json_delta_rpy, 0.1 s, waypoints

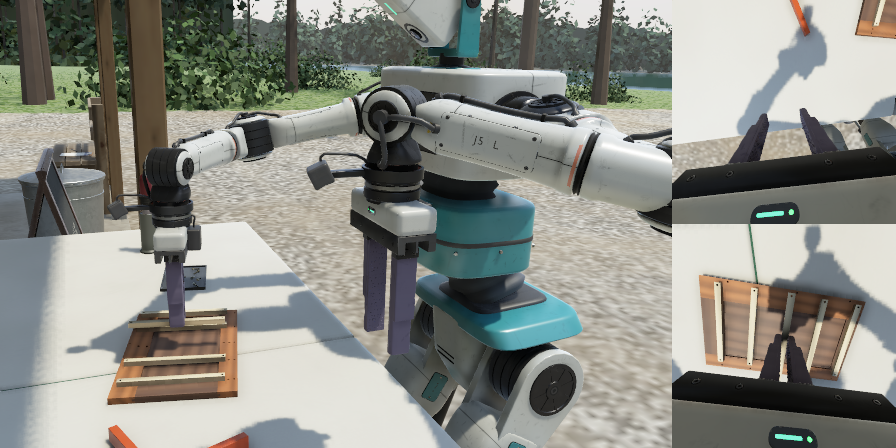R 537 -63 821, -1 0 -100, -22 -98 0, 10. L 340 330 938, 0 0 -100, 0 -100 0, 56. Base. Camera 656 948 1257, -36 -90 -26, -93 37 2

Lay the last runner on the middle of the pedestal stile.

{"right": {"position": {"x": -0.4, "y": 0.0, "z": -6.5}, "grip": 0.00}, "left": {"position": {"x": 0.4, "y": -0.3, "z": -0.1}, "rotation": {"roll": -0.2, "pitch": -0.1, "yaw": 0.1}}}
